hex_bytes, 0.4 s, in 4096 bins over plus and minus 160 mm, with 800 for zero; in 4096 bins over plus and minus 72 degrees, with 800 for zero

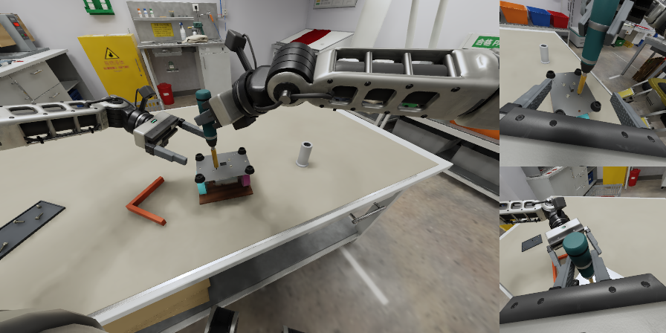R -95 164 351, -73 50 47, 54 0 84, 30. L -147 249 361, 92 34 -21, -22 0 -98, 110. Base. Head 13 42. Camera 420, 0 67 75, 100 0 0

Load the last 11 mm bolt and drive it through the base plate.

79F7FD840800800800CFB76183058F83880A6F9005800800800800800
